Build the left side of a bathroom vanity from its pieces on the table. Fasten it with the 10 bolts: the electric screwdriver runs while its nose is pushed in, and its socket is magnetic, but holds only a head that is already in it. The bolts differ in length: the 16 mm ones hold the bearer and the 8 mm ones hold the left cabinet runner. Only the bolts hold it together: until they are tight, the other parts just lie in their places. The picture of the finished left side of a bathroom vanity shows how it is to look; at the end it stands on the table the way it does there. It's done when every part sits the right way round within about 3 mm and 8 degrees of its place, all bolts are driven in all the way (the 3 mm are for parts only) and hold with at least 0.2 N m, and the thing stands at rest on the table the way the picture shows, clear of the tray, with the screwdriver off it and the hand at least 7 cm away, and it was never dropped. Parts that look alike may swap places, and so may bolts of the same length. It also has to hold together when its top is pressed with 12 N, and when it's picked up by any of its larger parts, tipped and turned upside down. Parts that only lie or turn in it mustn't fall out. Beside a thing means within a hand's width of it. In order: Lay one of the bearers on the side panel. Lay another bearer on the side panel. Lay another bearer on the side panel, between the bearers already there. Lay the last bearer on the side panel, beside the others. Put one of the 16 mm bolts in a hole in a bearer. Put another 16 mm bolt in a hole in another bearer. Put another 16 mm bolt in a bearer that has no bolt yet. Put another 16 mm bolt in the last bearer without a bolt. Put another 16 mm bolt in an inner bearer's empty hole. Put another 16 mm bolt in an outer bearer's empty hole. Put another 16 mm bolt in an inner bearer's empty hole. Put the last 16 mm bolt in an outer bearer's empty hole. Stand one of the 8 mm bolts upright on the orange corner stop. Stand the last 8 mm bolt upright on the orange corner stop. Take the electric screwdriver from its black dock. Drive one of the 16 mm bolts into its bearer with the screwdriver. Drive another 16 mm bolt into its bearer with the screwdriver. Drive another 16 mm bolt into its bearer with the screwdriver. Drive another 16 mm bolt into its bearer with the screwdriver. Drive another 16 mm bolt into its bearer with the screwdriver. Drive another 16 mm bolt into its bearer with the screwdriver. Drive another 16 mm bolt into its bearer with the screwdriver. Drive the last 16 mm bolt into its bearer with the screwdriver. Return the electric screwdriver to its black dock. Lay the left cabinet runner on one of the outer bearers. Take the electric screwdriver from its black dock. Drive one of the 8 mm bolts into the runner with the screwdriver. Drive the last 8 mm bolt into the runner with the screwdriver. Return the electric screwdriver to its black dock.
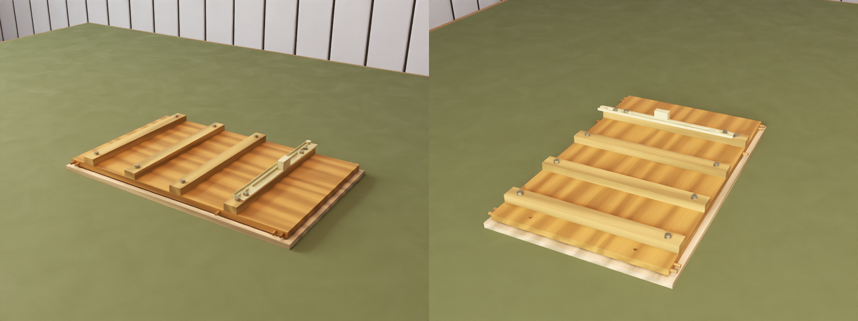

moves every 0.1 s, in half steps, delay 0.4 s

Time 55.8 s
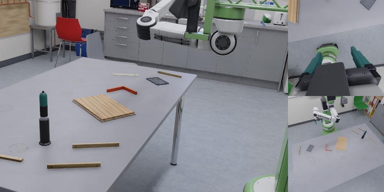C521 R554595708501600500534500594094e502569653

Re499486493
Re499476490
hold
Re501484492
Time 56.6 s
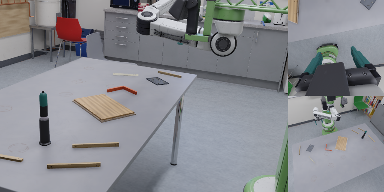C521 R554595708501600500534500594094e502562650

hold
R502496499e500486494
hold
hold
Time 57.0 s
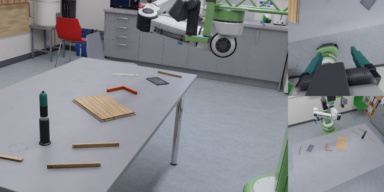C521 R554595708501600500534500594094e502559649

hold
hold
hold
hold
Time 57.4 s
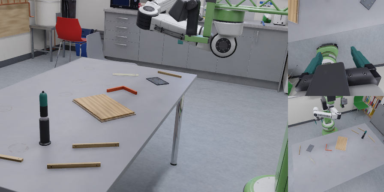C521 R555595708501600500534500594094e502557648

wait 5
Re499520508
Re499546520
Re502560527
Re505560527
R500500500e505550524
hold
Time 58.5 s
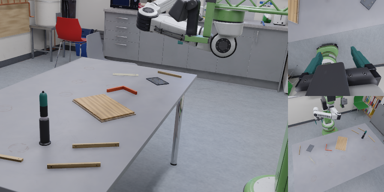C521 R554595708501600500534500594094e502562650

hold
hold
hold
hold
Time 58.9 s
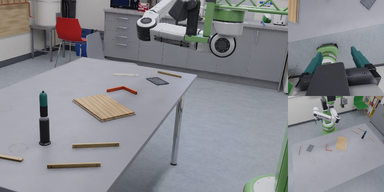C521 R554594708501600500534500594094e503571654

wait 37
R500500500
hold
hold
R500500500
Re499492496
hold
Re498488494
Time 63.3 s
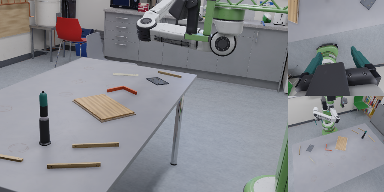C521 R554595708501600500534500594094e503571654

hold
Re496486493
hold
R502500499e498484491
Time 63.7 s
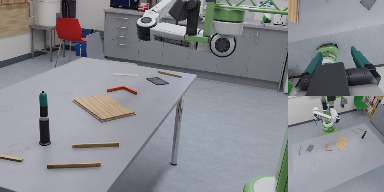C521 R554595708501600500534500594094e502570654

Re499482490
R500498500
Re501482492
hold
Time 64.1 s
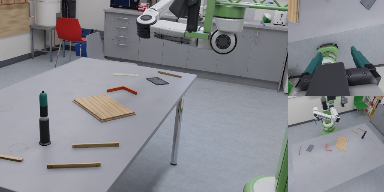C521 R555595708501600500534500594094e502567652

Re499482490
R500498500
Re502482490
hold
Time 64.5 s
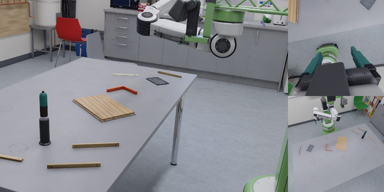C521 R554595708500600500534500594094e502564651

Re502484493
R500496500
hold
Re502492496
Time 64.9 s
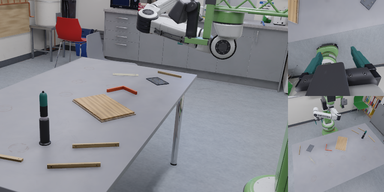C521 R554595708501600500534500594094e502561649

hold
hold
hold
hold
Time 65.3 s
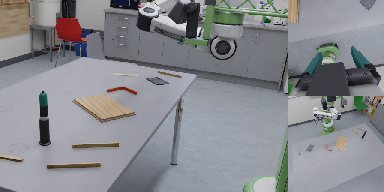C521 R554595708501600500534500594094e502558648

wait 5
Re499526511
Re498550523
Re502560530
Re505556530
Re505546524
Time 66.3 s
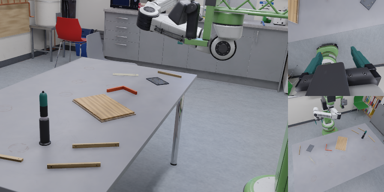C521 R554595708500600500534500594094e502560649

hold
hold
hold
hold
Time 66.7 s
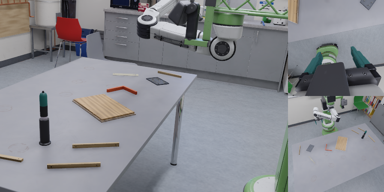C521 R554595708501600500534500594094e503571654

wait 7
R500502500
Re497492497
hold
Re496486495
hold
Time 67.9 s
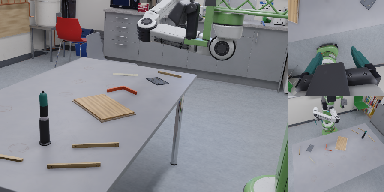C521 R554595708501600500534500594094e503572654

Re496482493
hold
Re498482491
Re498482491
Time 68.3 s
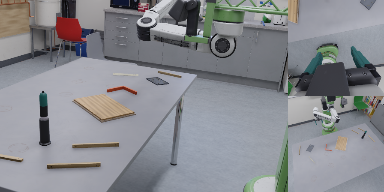C521 R554595708500600500534500594094e502570654

hold
Re499480493
hold
Re501480492
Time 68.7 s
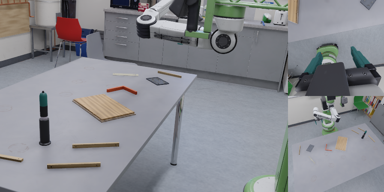C521 R554596708501600500534500594094e502566652

hold
Re502482490
hold
R502498499e502484493
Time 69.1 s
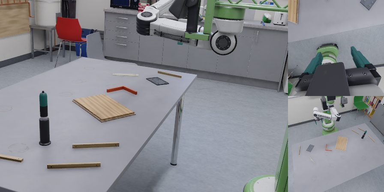C521 R554595708501600500534500594094e502563650

hold
Re500486494
hold
R500498500
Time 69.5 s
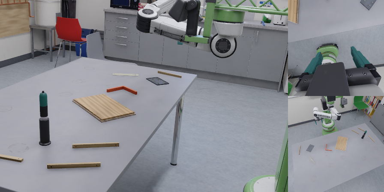C521 R554595708501600500534500594094e502560649

hold
R500498500e502492496
hold
hold
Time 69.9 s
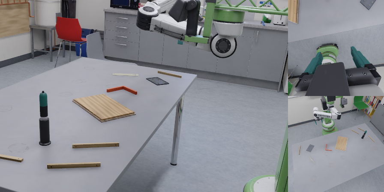C521 R555595708501600500534500594094e502558648

hold
hold
hold
hold
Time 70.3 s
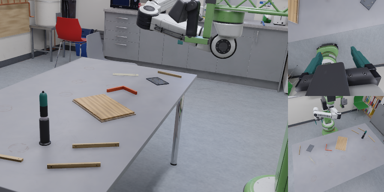C521 R554595708501600500534500594094e502557648

hold
Re500514506
Re499538517
Re500554524
Re502558527
Re506558529
Re506542522
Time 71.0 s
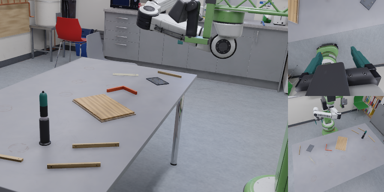C521 R554595708501600500534500594094e502560649

hold
hold
hold
hold
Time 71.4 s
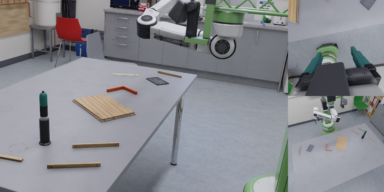C521 R554595708501600500534500594094e503572654

hold
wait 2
R500500500
hold
hold
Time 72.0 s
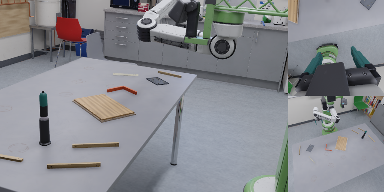C521 R554595708501600500534500594094e503572655

hold
Re497492497
R500500500
R500502500e498488494
hold
Re498486494
hold
Re498482491
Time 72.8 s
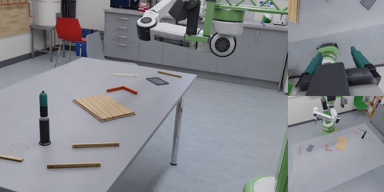C521 R554595708501600500534500594094e502570654

hold
Re498480491
Re499478490
hold
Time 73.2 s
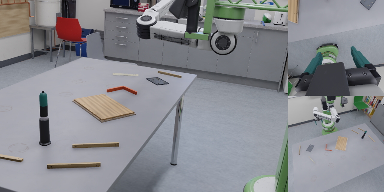C521 R554595708501600500534500594094e502568652

Re501484492
hold
Re501482492
R500498500
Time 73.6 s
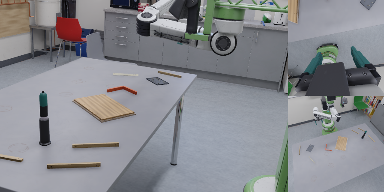C521 R554595708500600500534500594094e502565651

Re502484493
hold
Re502486493
hold
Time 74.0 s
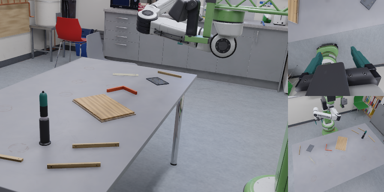C521 R554595708500600500534500594094e502561649

hold
R500498500
hold
Re502492496
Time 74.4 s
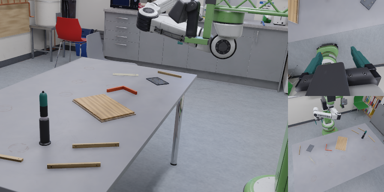C521 R554595708501600500534500594094e502558648

hold
hold
hold
hold
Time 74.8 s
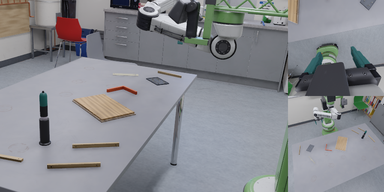C521 R554595708501600500534500594094e502557648

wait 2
Re498516507
Re497540518
Re500556527
Re504560529
Re506556529
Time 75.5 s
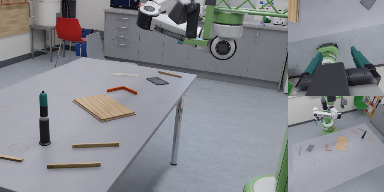C521 R554595708501600500534500594094e502558648

hold
Re502514509
hold
hold
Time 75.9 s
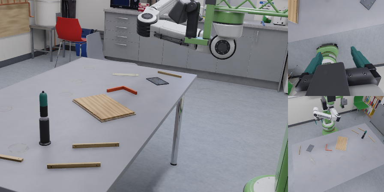C521 R554595708501600500534500594094e503570654

hold
hold
hold
hold
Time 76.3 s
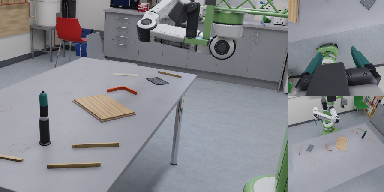C521 R554595708501600500534500594094e503572655

B502504500
B508514500
B515526500
B518531500
B515527500
B509516500
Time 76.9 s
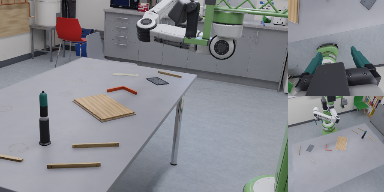C521 R552595706500600500534500594094e500572653

hold
hold
hold
hold
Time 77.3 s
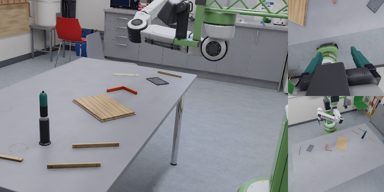C521 R542595698501600500534500594094e491572644

hold
hold
hold
hold
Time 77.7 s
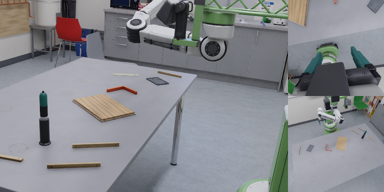C521 R542595698501600500534500594094e491572644

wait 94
R500500500500500500497
R497504497
R495510494500500500490e494496484
R487522488e485486465
R473536481500500500478e481480445
R462552475e477476425
R454568468500500500485e478476413
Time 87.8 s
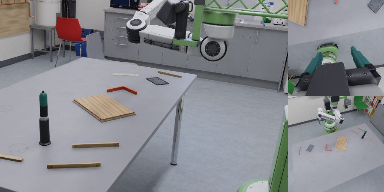C521 R542596697501600500534500594094e490572643

R450570464e480490416
R447576461500500500486
R449580462
R452582463500500500483e489552433
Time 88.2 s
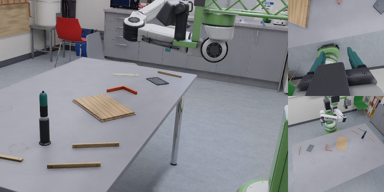C521 R534607692500600500534500594063e486567628

R450580461
R449576460500500500490
R453568464
R461556470e504530449
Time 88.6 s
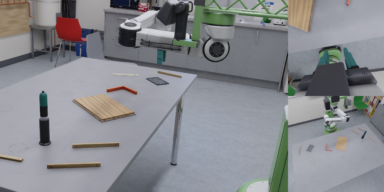C521 R523624684500600500534500594040e483576613

R469540479
R480524486
R491512492
R497502497
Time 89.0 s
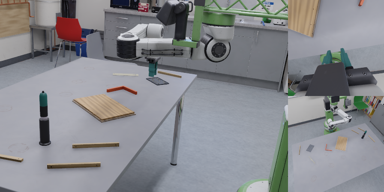C521 R512640676501600500534500594030e483585600

R500500500
hold
hold
hold
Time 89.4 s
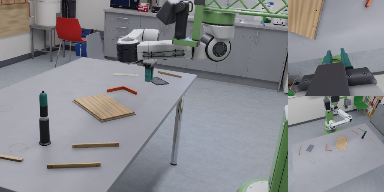C521 R510642675500600500534500594030e483587597

hold
R500500500
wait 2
Re502490499
R500500500
Re502486499
hold
Re504482499
Re504480499
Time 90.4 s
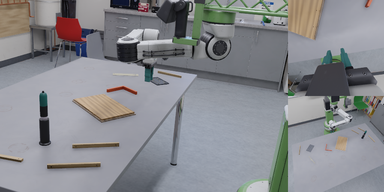C521 R510642675500600500534500594030e483585597

Re506478498
Re507482499
Re507480499
Re507480499
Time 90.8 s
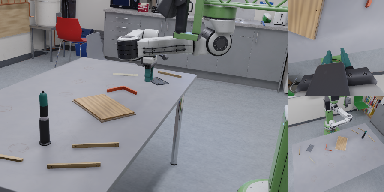C521 R510642675500600500534500594030e484582597

Re507480499
Re507480499
Re507478499
Re507480499
